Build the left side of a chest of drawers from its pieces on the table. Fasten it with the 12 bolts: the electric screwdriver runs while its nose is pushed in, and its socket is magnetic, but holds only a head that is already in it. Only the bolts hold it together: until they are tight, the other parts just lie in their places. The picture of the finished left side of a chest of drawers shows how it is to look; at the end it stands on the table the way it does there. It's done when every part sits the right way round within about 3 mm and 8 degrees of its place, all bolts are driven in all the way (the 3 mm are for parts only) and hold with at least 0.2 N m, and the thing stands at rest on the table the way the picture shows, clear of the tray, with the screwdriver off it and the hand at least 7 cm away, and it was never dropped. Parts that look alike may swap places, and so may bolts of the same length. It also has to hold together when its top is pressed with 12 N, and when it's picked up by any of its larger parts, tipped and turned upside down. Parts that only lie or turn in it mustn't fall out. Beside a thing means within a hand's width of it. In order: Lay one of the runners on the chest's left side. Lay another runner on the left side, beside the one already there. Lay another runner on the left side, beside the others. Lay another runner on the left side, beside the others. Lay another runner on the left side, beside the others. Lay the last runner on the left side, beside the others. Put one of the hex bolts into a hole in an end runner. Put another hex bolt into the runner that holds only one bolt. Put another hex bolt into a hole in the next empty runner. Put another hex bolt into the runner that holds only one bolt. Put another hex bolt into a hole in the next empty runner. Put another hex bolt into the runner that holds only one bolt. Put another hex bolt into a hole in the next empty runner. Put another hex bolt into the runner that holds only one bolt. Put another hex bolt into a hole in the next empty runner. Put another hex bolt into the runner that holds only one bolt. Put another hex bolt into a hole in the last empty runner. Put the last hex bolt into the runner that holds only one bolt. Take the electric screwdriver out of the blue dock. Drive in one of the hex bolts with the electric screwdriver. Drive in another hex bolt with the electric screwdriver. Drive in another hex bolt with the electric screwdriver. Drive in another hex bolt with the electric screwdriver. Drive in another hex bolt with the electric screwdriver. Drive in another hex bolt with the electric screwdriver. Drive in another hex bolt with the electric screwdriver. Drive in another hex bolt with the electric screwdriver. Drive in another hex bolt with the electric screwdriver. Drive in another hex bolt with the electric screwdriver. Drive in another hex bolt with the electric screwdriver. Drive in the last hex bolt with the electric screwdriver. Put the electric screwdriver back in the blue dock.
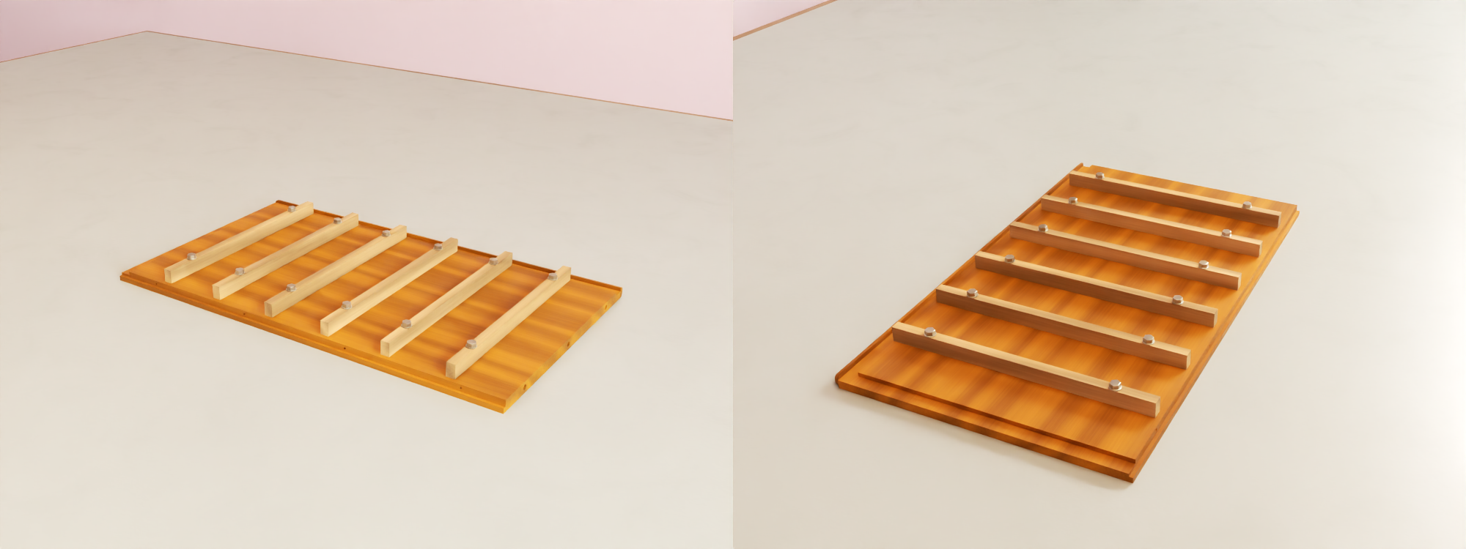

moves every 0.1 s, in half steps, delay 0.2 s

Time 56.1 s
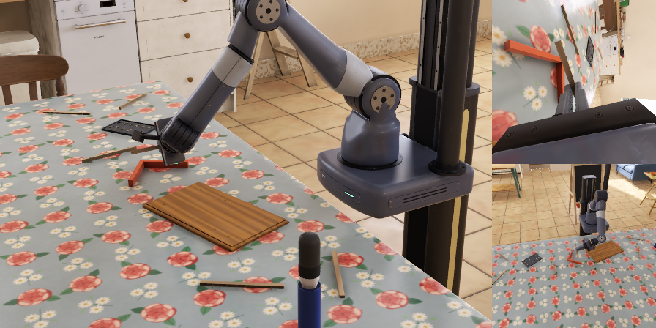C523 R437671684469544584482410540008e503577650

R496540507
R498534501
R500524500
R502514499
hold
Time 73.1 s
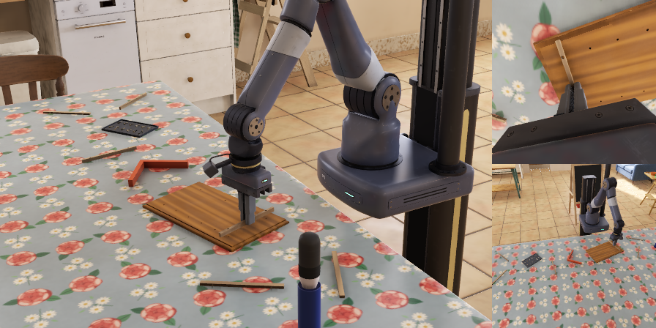C523 R493686604500600500431500572005e532559637

R501510502
hold
R501502502499500502500
hold
hold
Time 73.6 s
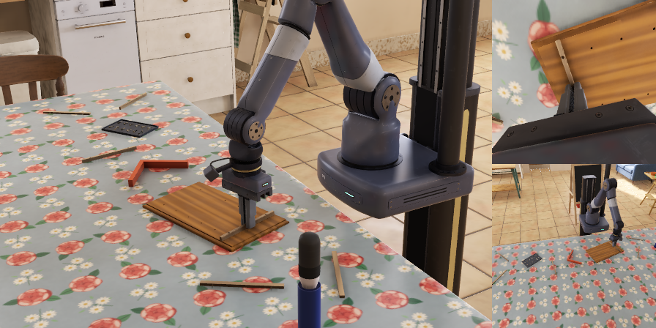C523 R494688604500600499430500571005e530560637

hold
hold
hold
hold
hold
hold
hold
R498500501
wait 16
R502500501500500500514
R502500501500500500511
hold
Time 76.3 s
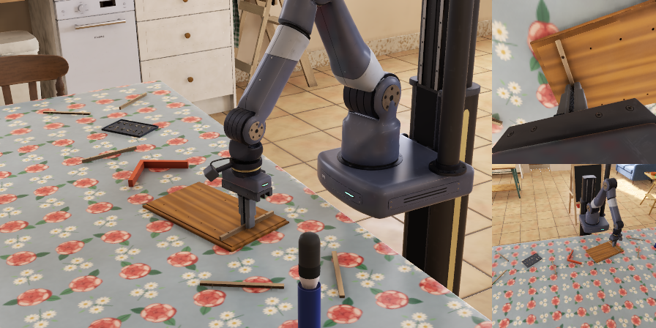C523 R493688605500600500430500571005e530560637

R499498502
hold
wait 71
R501494502
R501488502
R502478499
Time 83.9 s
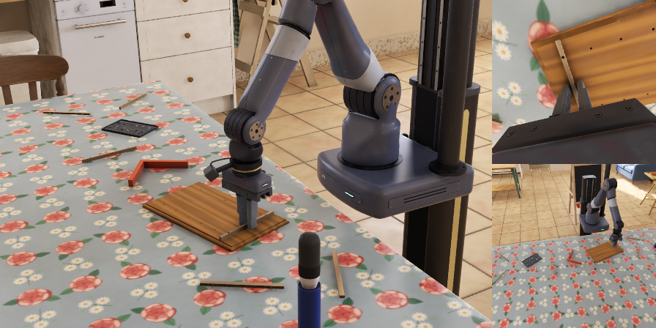C523 R493688604500600500430500571016e530560637

R505468495500496500500
R516462486500490500503
R532462471501484498500
R549470457501476498500
R558480445502470499500
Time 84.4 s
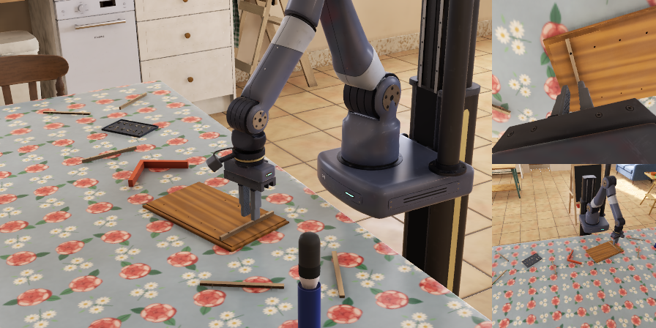C523 R496681602500600500426500568019e535557639

R564488438502466499505
R565492432501464498500
R567492433501464498504
R570492432498466499500
R572492432498466499500
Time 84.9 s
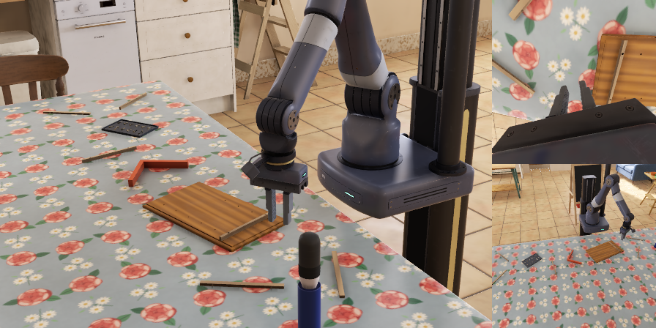C523 R512676585501600502410500543028e544556633

R569492433498466499500
R567494435498468499505
R561496442498472499500
R550504451498476499500
R536516464498482499500
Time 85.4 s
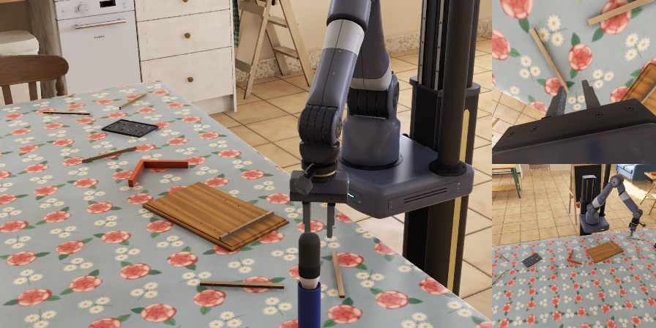C523 R531675566500600501401500513033e552558625

R523524477498490499500
R509530490498496499500
R501526496498498499504
R499518502
R499510502
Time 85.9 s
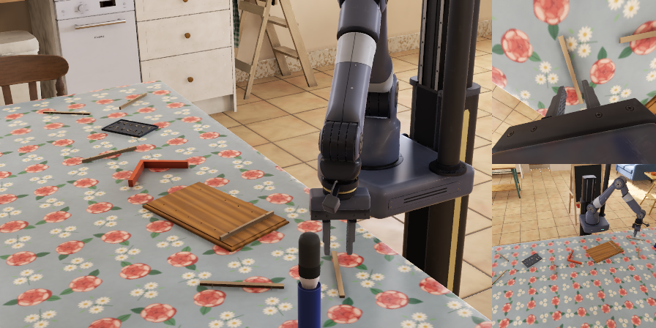C523 R538681559500600500400500501033e555563617

R499504502498500499497
hold
R499498502500500500500
hold
hold
hold
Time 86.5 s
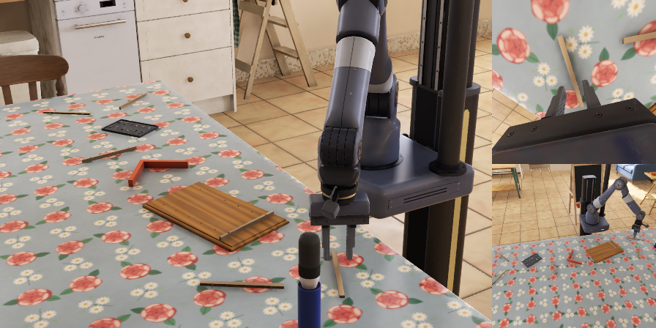C523 R538683558500600500400500500034e554564616

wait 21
R500502500500500500496
R501512496500502500500
R500522492500502500490
R499528489
R500528494500500500497
R501520498
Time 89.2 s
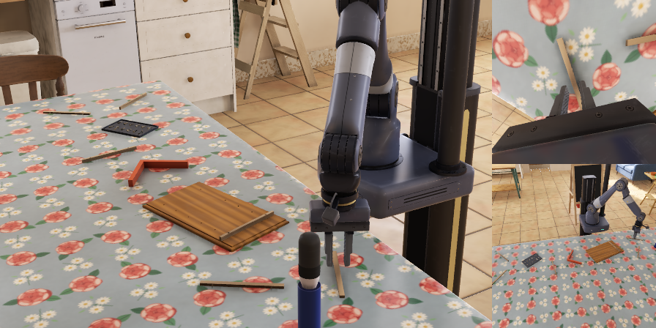C523 R538687557500600500400500501023e554567612

R500510500
R499504502
R499500502498500499480
hold
hold
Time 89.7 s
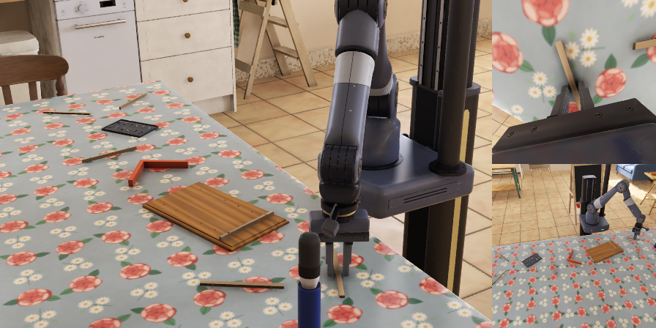C523 R538691556500600500400500501016e553569610

R501498502
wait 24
R499496502
R499488502
R499476504
R499462504
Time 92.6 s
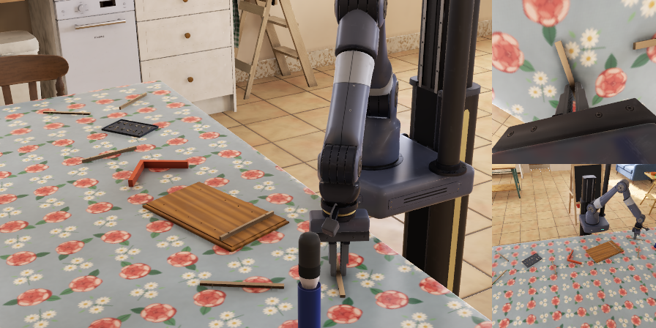C523 R538690556500600500400500501008e553568611

R494452509501502502500
R484450521505504505500
R472460536507508506500
R458472551510510509500
R448482563513514514500
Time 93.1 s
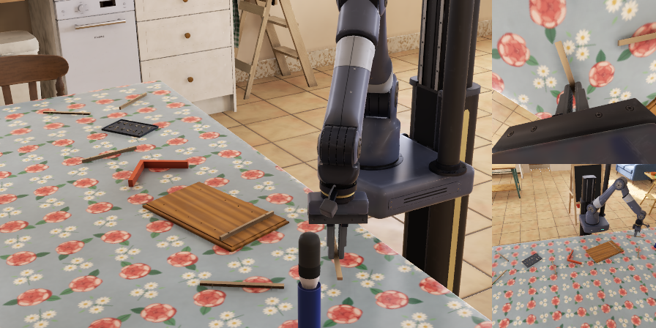C523 R536680558498600501400498503008e554563617

R441490573515516514500
R437492581517516515500
R439494583516516517500
R441496582514518516500
R439494581514518516500
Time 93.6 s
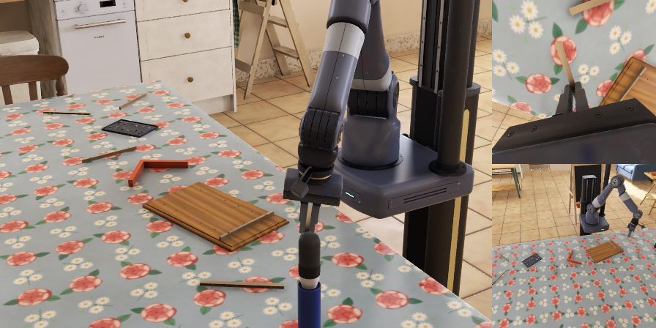C523 R522676576489598514402487515008e551559624

R435494580516518517500
R433494582516518517500
R433496580514518516500
R433496580514520518500
R433496580514520518500
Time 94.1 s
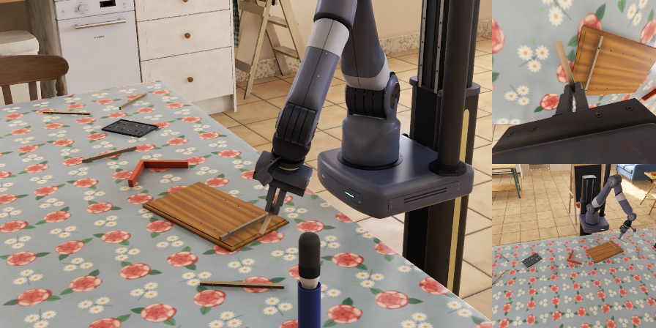C523 R505674598478593530409470528008e546557629

R435496582514520516500
R439496583514520516500
R439496583514518518500
R439496583514518518500
R437496583514520518500
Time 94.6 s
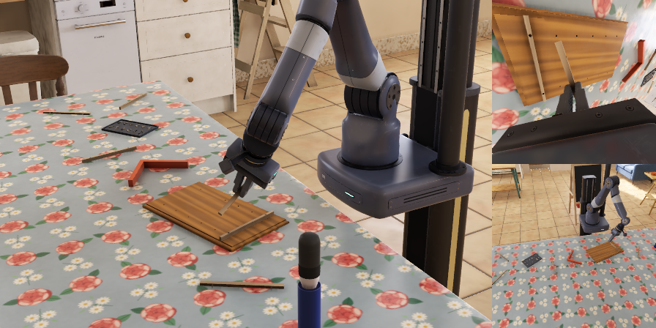C523 R488674620472584547421452539008e538558633

R436494578514520518500
R436492578512520518500
R438494579512518518500
R438494579511518520500
R436494578511518520500
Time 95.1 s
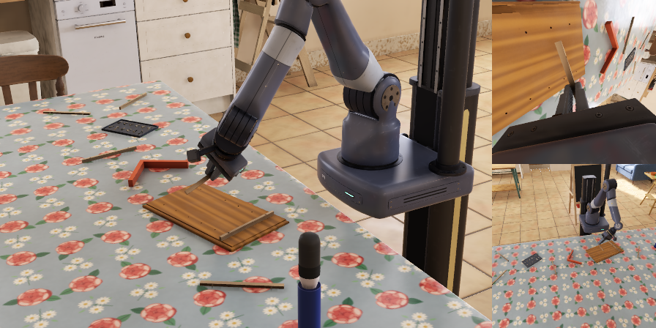C523 R471672642470573562438436545008e528562637

R435496582513516522500
R435498580513516522500
R436496578511516521500
R438496579511516521500
R440498579511514521500
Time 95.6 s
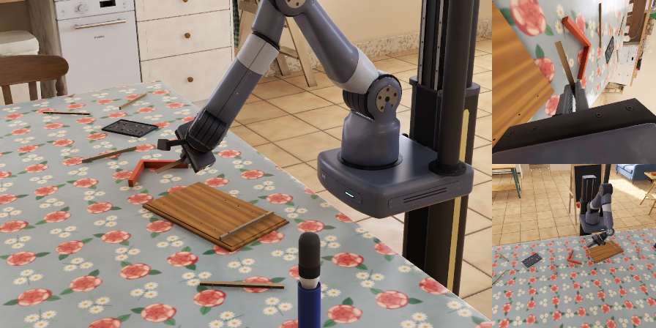C523 R454671664469559574459421546008e515568643

R441502573511512521500
R449508561509510519500
R461516548509506515500
R475528531506504510500
R487536517502502507500
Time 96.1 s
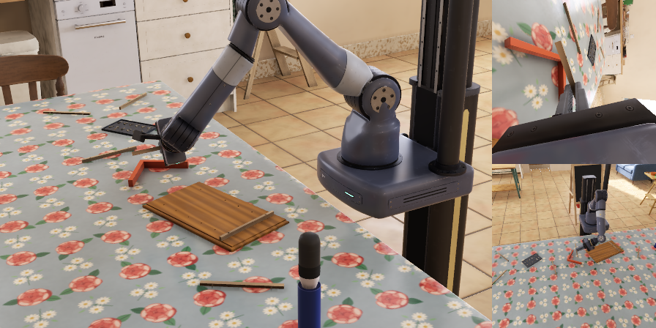C523 R438671684470546584481411542008e503576650

R496538507
R499532502
R502522501
R502512501
hold
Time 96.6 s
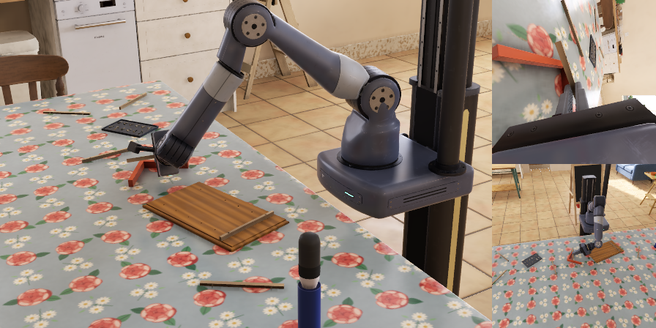C523 R434680689469542585486409539008e497585651

hold
hold
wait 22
R501502502
R501508502
R501510504
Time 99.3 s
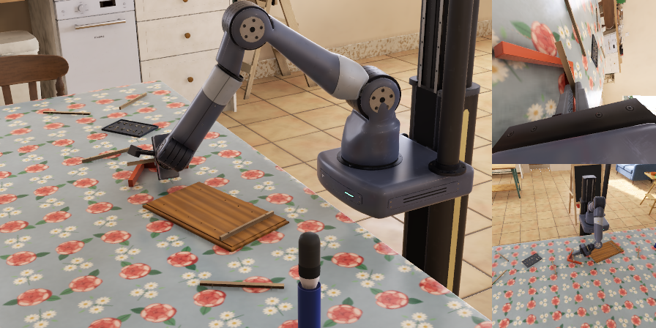C523 R434682689469542585486409540008e496586651

R501510504
R501508502
R500504500500500500514
R500500500498500499512
hold
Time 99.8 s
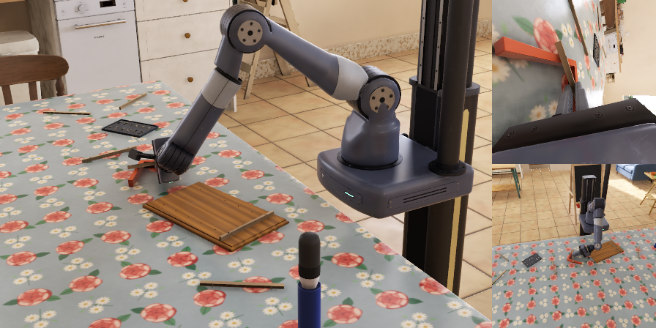C523 R434685690469542586486409539008e495588651

R502498501500500500500
hold
hold
hold
R501498502494500498500
R501498502487500494500
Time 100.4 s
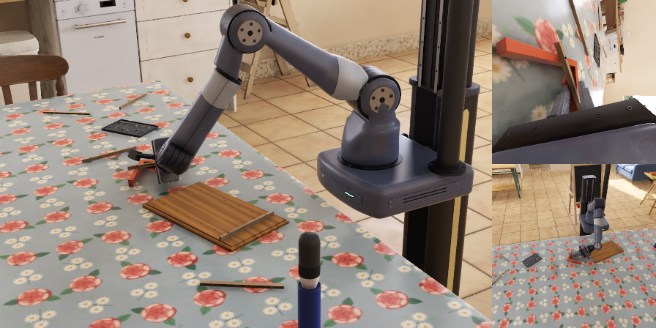C523 R434685690469542585486409540020e495588651

R502500501477500492500
R502500501470500490500
R502498501466500487500
R502498501464500486500
R502500501464500488500
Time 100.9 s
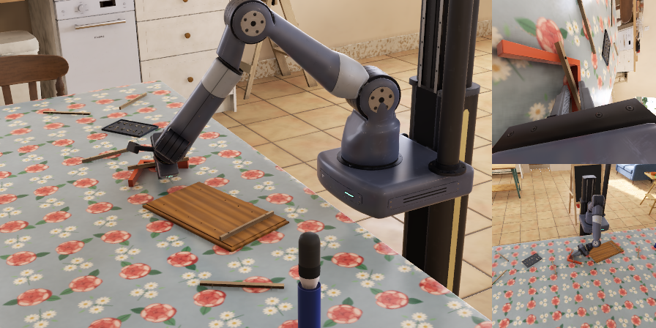C523 R434685690472557578481418553020e498582655

R502498501464500488500
R501498498464500486500
R502500499464500486500
R502500501466500487500
R502500501466500487500
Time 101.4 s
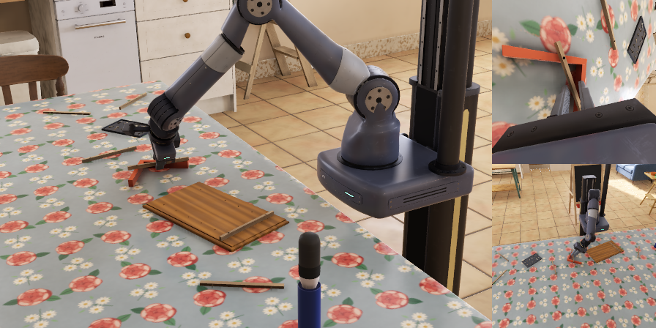C523 R434685689481582554473443577020e502575664

R502500499464500486500
R502498499464500488500
R500498500464500488500
R502500501464500486500
R502500499470500488500
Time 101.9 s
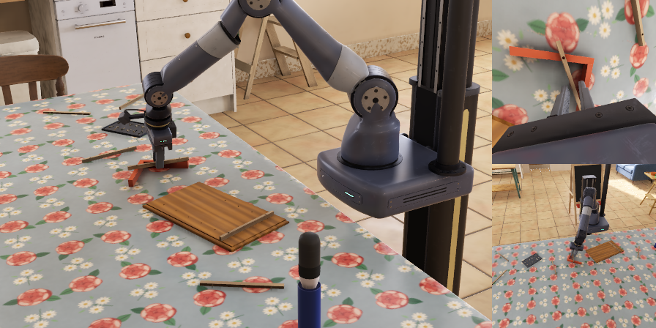C523 R434685689491597524468474591020e503573673

R502500499477500492500
R502500501486500496500
R500500500494500498500
hold
hold
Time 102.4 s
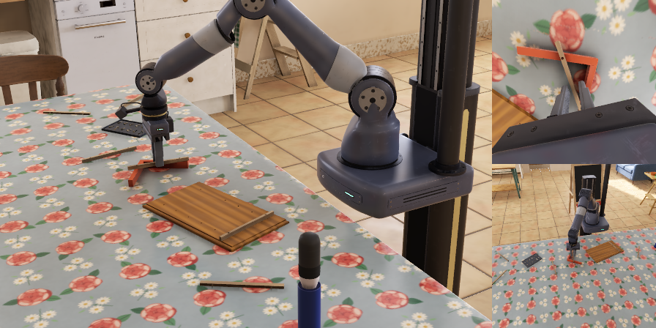C523 R434685689499600500467500594020e502576680

hold
hold
R502498501
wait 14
R504498499
R504498499502500501500
R502498499
R501498498500500500480
